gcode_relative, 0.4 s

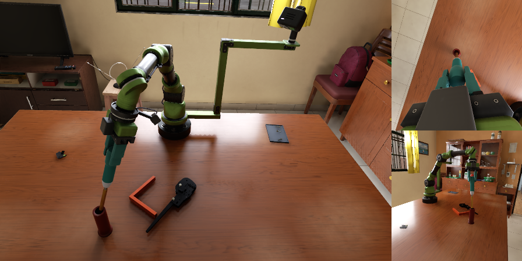R 525 -159 310, 19 -32 -93, -85 -52 1, 37. Camera 1037 26 797, -79 7 -61, 4 100 5

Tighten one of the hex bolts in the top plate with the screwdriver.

G91 G1 X-2.1 Y2.0 Z9.5 A0.0 B0.0 C0.0 S27.3
